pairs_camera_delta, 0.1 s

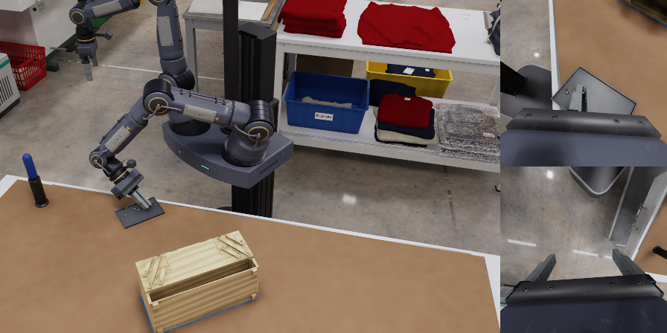R -609 -373 1879, -1 79 62, 7 61 -79, 110. L -365 133 1703, 63 75 21, -43 56 -71, 6. Base. Camera 1186, 2 -79 -62

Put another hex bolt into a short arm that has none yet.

R: position x=+0 y=+0 z=+0 rotation rx=+0.0 ry=+0.0 rz=+0.1 grip=+1 | L: position x=+3 y=-17 z=-22 rotation rx=+0.6 ry=-2.0 rz=+1.7 grip=-6 | base forward=+0 left=+0 turn_left=+0.0
